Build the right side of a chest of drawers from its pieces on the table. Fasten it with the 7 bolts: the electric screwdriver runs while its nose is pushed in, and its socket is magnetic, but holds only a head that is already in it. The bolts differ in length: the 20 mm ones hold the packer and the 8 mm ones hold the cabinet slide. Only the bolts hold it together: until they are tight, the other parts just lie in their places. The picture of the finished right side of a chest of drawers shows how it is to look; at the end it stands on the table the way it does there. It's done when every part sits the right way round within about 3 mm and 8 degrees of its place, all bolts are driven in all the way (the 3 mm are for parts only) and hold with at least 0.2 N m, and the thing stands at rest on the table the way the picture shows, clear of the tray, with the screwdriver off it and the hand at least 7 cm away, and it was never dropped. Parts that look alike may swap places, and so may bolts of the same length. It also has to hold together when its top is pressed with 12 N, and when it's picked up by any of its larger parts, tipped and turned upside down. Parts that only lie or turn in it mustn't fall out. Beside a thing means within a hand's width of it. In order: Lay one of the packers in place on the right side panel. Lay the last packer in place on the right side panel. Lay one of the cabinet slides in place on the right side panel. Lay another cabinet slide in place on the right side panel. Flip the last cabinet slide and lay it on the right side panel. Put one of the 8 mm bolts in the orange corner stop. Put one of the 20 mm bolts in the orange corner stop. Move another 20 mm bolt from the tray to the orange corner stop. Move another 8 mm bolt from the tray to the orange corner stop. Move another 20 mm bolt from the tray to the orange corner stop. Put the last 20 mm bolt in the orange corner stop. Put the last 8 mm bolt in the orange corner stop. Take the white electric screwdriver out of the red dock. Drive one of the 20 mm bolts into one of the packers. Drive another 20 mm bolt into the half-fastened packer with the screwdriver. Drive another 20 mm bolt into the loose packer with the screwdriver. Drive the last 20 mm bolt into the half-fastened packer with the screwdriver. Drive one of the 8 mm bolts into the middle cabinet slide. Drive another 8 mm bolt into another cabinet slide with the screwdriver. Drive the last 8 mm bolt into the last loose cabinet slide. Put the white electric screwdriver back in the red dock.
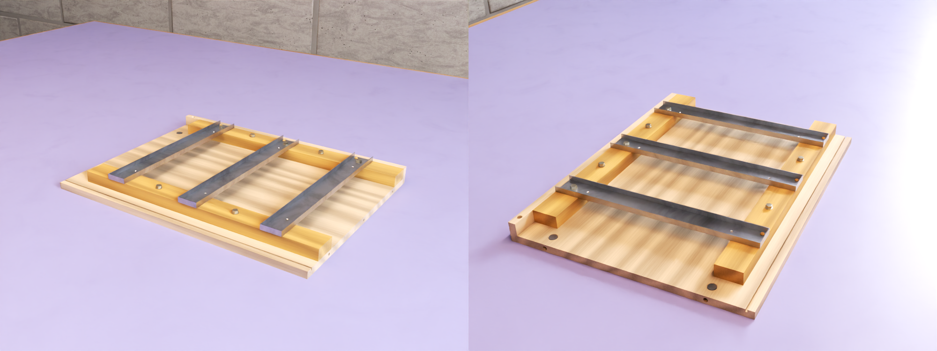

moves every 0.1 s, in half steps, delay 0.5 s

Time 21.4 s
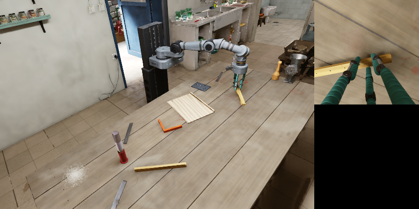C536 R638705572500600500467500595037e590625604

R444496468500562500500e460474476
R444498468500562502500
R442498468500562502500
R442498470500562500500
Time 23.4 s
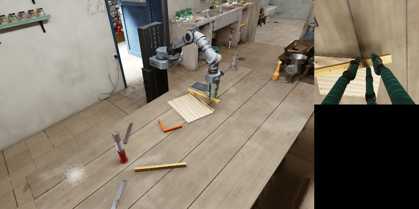C536 R578702539501600500592499460037e552600583

hold
hold
hold
R500498500502500500500
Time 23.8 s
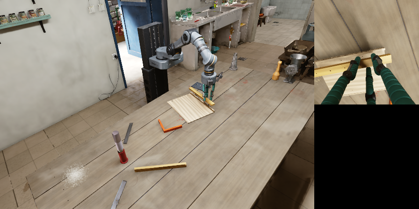C536 R573702536501600500582499443037e549600582

hold
hold
hold
hold
hold
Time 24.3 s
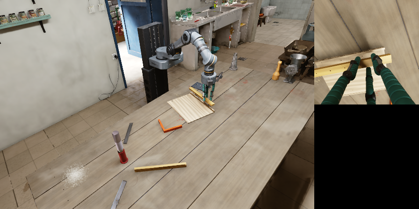C536 R573702536500600500582500443037e549600582

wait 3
R500502500
R500506500
R498520498
R497534497
R499540496
R499540496
R500534498
